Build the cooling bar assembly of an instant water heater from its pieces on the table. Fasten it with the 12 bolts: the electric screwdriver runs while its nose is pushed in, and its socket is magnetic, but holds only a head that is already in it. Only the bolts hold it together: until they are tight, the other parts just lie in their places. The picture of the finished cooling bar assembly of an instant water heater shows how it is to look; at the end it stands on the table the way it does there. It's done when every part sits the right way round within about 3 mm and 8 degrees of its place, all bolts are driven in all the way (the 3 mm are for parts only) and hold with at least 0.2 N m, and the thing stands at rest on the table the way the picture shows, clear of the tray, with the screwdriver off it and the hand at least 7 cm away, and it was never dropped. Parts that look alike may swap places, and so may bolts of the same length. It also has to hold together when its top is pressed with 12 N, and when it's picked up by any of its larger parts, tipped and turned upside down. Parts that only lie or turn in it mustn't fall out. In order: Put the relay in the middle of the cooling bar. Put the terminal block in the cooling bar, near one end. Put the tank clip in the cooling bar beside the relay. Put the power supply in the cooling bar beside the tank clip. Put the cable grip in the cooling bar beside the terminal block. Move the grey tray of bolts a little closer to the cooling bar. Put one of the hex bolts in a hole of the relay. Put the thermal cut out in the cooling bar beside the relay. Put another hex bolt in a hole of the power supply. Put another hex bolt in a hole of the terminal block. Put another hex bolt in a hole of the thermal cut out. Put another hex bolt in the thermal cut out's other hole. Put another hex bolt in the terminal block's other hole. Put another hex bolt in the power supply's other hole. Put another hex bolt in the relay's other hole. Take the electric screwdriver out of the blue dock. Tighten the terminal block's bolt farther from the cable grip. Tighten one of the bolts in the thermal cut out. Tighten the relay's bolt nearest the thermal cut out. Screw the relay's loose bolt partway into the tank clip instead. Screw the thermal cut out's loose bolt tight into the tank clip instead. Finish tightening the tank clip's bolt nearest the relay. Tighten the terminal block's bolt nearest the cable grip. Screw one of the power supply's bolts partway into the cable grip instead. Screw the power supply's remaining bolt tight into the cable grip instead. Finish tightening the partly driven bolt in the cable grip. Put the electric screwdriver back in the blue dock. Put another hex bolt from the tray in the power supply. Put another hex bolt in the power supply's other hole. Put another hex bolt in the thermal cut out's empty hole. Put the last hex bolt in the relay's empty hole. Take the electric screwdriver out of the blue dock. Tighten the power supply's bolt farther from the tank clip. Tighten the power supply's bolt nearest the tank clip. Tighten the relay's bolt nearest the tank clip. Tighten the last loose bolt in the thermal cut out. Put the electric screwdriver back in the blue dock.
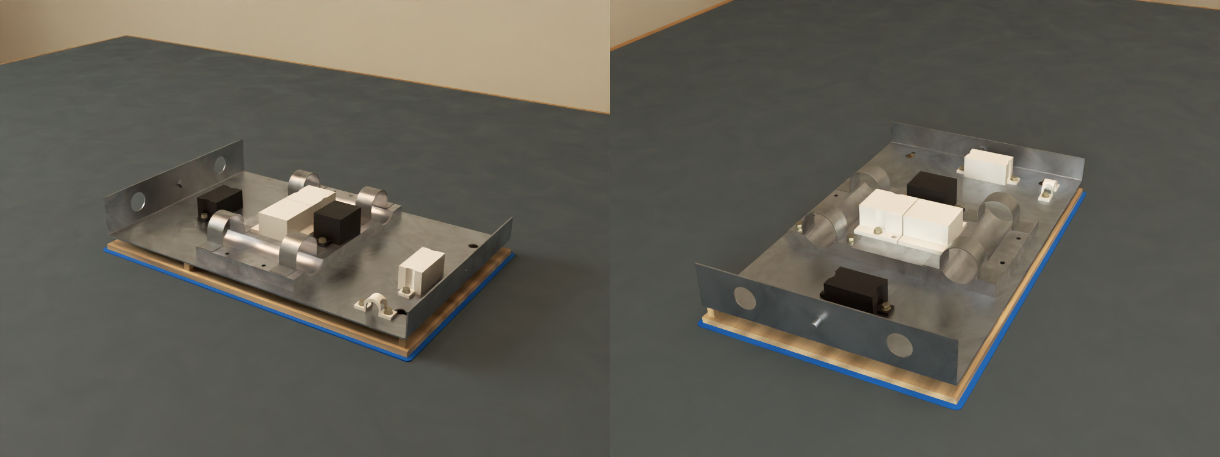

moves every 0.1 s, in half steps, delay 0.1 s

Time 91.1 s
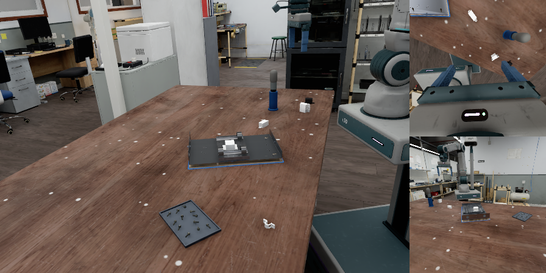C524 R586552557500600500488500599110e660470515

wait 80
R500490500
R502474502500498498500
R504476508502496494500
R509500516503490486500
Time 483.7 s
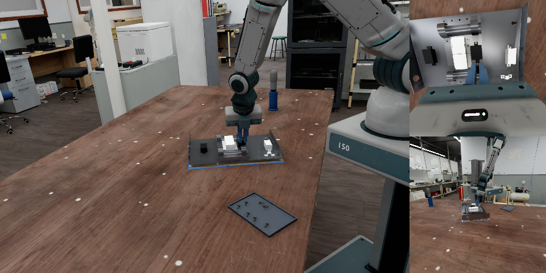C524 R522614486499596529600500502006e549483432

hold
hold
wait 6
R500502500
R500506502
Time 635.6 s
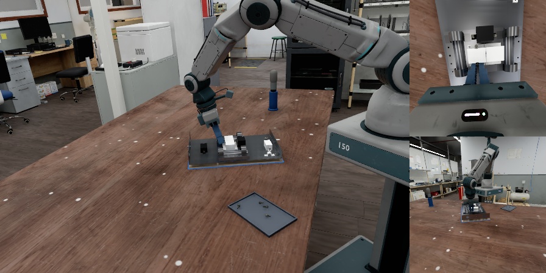C524 R505619499529595494501493400006e533507453

hold
hold
hold
hold
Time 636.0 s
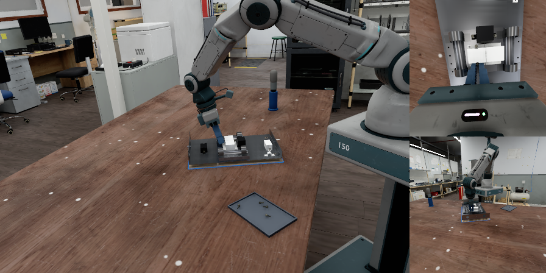C524 R505619499529595494501493400006e533507453

hold
hold
hold
hold
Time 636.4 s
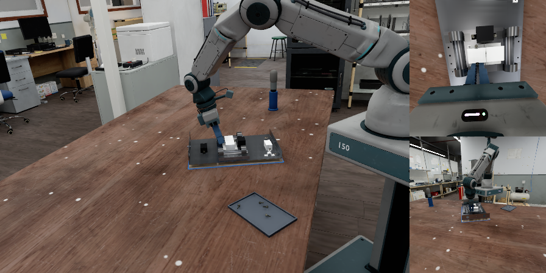C524 R505619499529595494501493400006e533507453

hold
hold
hold
hold
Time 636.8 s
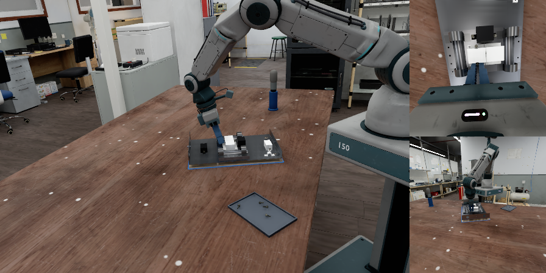C524 R505619499529595494501493400006e533507453

hold
hold
hold
hold
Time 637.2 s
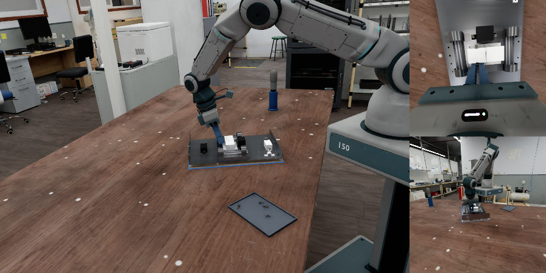C524 R505619499529595494501493400006e533507453

hold
R500500500500500500506
hold
hold
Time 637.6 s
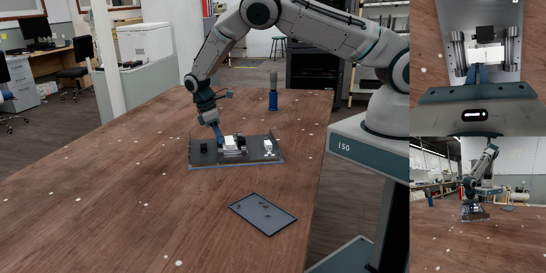C524 R505619499530595494501493400013e533507453

R500500500
R498496500
R494480504500498500500
R492458506500496502500
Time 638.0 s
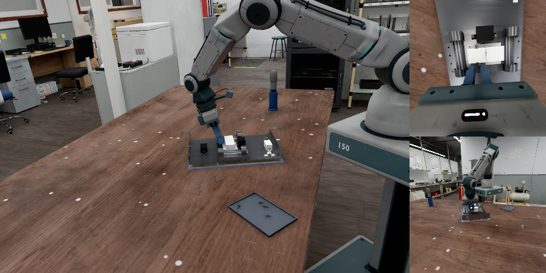C524 R505619499530595494501493400012e533507453

R497438512500488502500
R505426518498480504500
R513424527498472504500
R522424535498466504507
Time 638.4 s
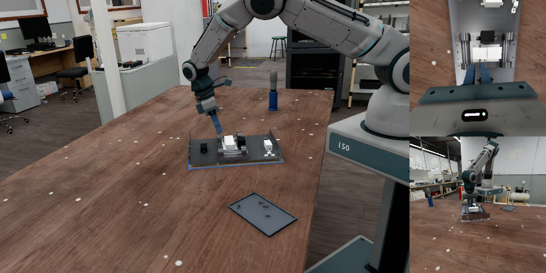C524 R504607502528596496509493401012e537500452

R526426537500464504500
R526428539500462506508
R526430539498462504500
R524432539498462502507
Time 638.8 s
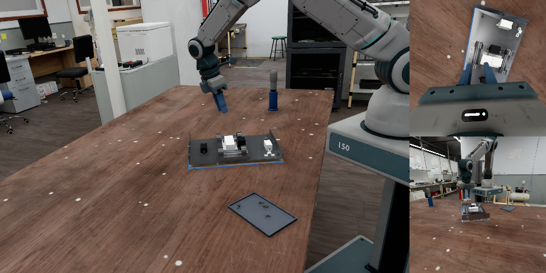C524 R509591509525597502535493407028e546488453

R526442535498462502500
R528450535498464502508
R528456537496464502500
R528462539496462502508
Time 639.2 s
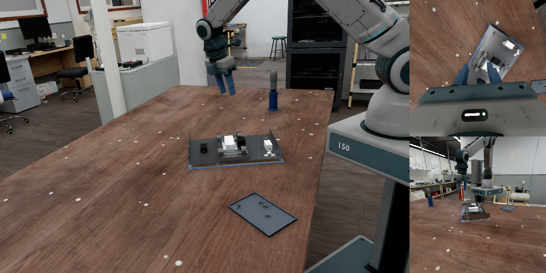C524 R515578517521597507560493420043e554480455

R528468539496462502500
R528472539496462500507
R526476537494464500500
R526482537494464500500
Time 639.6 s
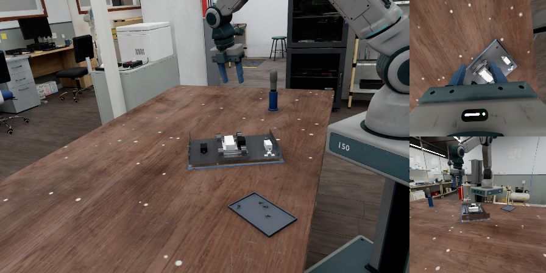C524 R520571525517598510580492440057e561475459

R530484537494462500500
R530486537494462500500
R530490539494464502500
R528492539494464502500
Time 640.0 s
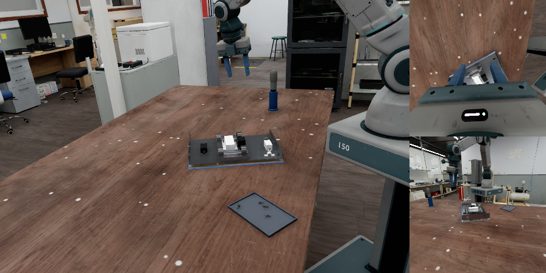C524 R526568533515598509593490465057e566473464

R528496539494462502500
R526498539494462500500
R528500539494462500500
R528502539496462502500
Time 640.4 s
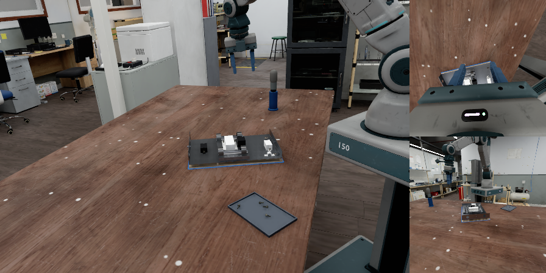C524 R532566542511599509599490492057e571472470

R528500537496464502500
R528500537496464502500
R526500539494462502500
R528500539496462502500e526506535
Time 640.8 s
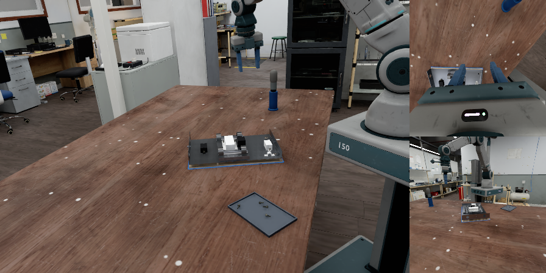C524 R538567550507599508598491520057e575472476

R526500539496462502500
R526498539496464502500
R526500539496464502500
R528502539498462502500
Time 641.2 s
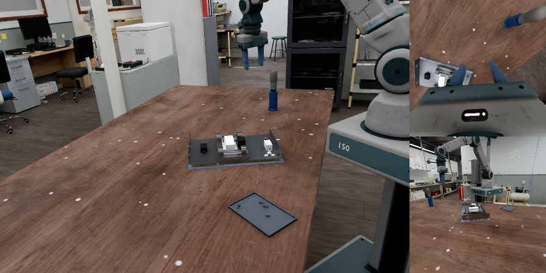C524 R544566558504600506589494546057e580474483

R528502539498462502500
R528500539498462502500
R528500541498462502500
R528502541498462502500
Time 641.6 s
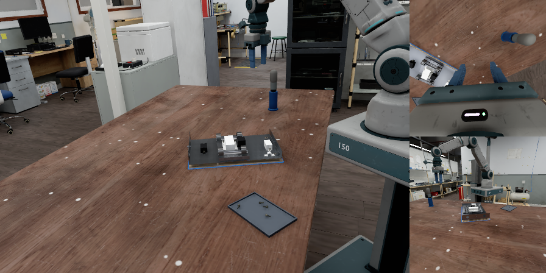C524 R550567567501600505572496569057e584476490

R530504543498462502500
R532506545498462502500
R536508546498464502500
R536510548500464500500
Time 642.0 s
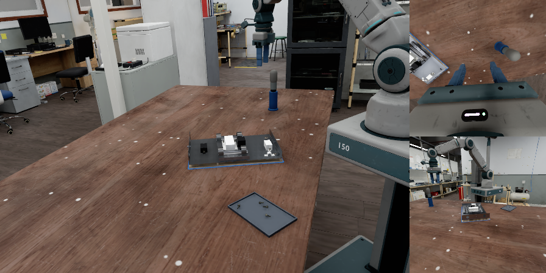C524 R556568576498600503550498587057e589480497

R539512552500462498500
R539516554498462498500
R541520558498462498500
R541522558500464498500
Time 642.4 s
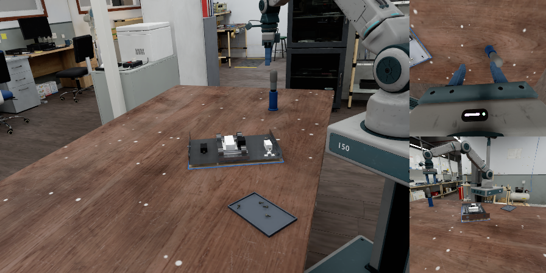C524 R564570587498600501525499597057e593487506

R536522550500470498500
R528522539500476498500
R515522521500486498500
R506518508500494498500
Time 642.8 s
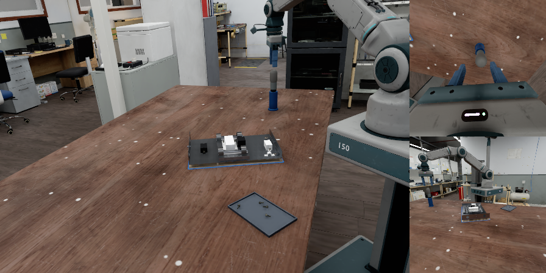C524 R572575598500600500502500600057e596497515

R500510502
R500504500
hold
hold
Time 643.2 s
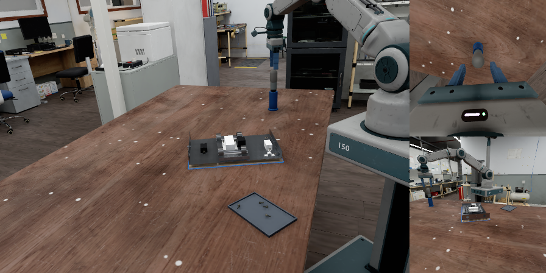C524 R572578599501600500499500600057e596499516

hold
hold
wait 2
R500510500
R500528502
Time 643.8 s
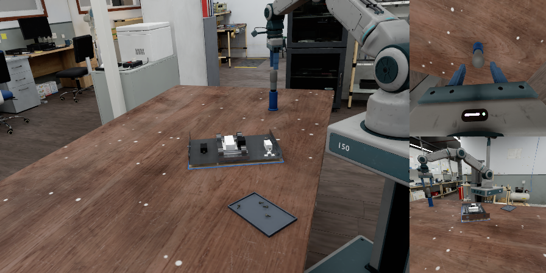C524 R572577599501600500499500600057e596499516

R498546502
R496558500
R496560498
R498560498
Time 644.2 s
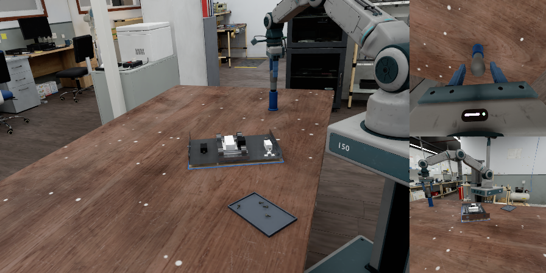C524 R572588599501600500499500600057e596502518

R500554500
R502546500
R502530502
R502518500
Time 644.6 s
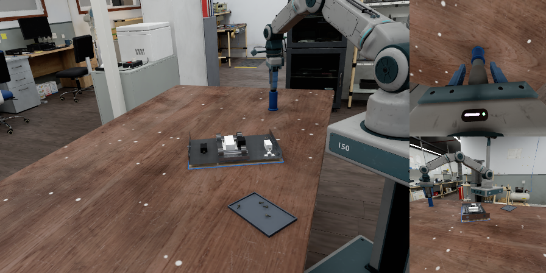C524 R572598599501600500499500600057e595507520

R502510500
R500508500
R500506500
R500504500
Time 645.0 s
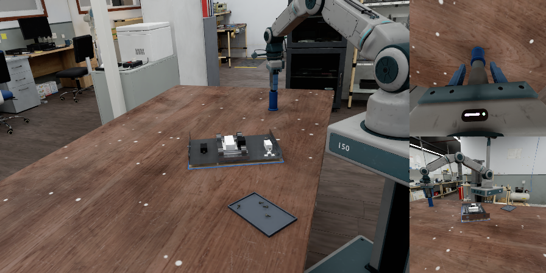C524 R572601599501600500499500600057e595508521

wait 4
R500502498500500500460
R500502498500500500460
R500502498500500500460
hold
R500502500
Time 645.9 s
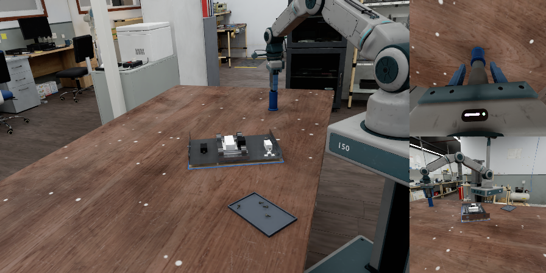C524 R572601599500600500499500600047e595508521

R500502498498500500466
hold
hold
R500496498500500500500
R500484498
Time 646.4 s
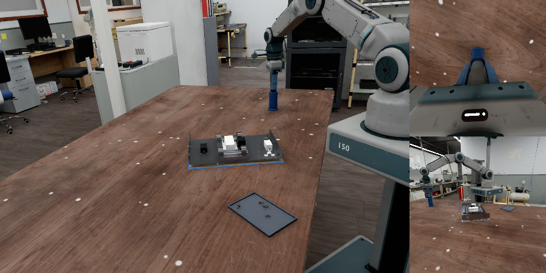C524 R572601599500600500499500600034e595509521

R500466498
R500450500
R500440500
R500430500
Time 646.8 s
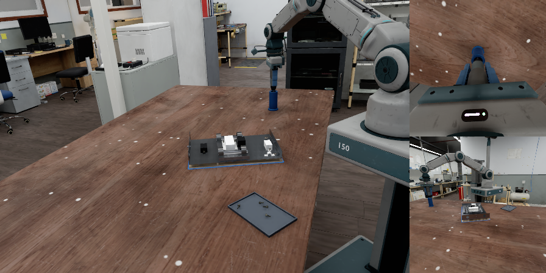C524 R572595599500600500499500600034e595506520

R500426498
R500432500
R500446500
R500460502
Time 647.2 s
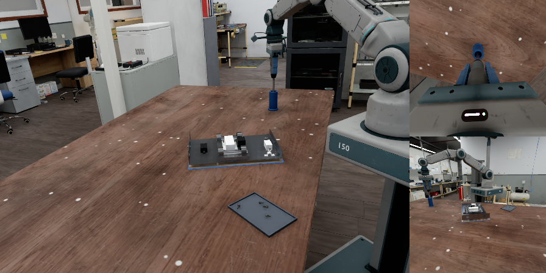C524 R572581599500600500499500600034e596500517

R502476500
R502488500
hold
hold
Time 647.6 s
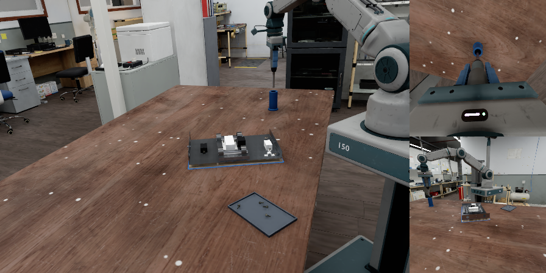C524 R572575599500600500499500600034e596499516

hold
hold
hold
hold
hold
hold
R500498500
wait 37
R498492490
R495484478
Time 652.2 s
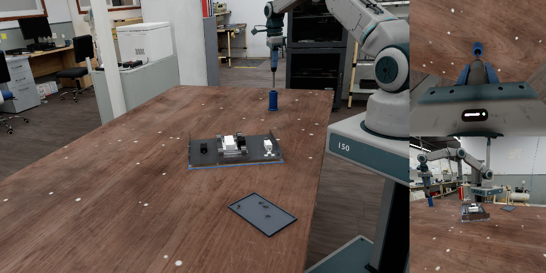C524 R572575599500600500499500600034e596499516

R486484453
R478496427
R474504407e501430444
R473508401
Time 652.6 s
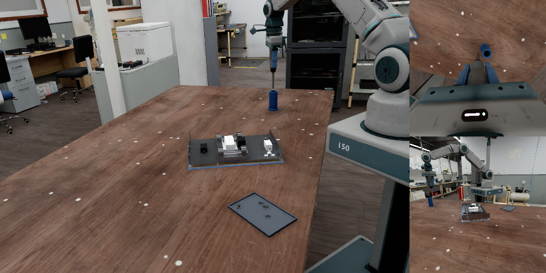C524 R569574587500600500499500600034e595490509

R475508399
R471508397
R469506397
R471504401
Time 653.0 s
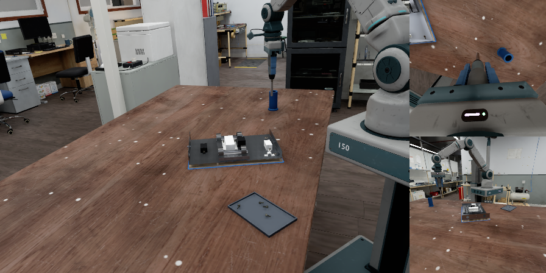C524 R563576566500600500499500600034e595477497

R471506403
R471506401
R471506399
R471506397
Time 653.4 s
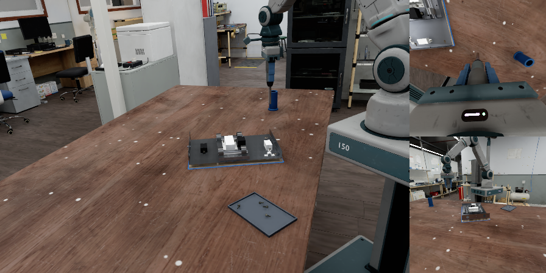C524 R557578545500600500499500600034e594469485

R471508399
R473508403
R473508405
R471508403
